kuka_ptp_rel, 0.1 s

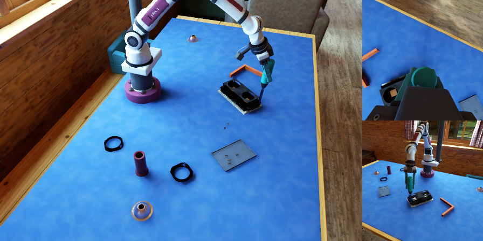R joints -3 35 88 5 39 -39, 544 67 176, 40 17 -90, 38 -93 0, 34. Camera 486 -901 814, -22 67 -71, 95 31 0

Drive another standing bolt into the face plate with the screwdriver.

GRIP(0.0)
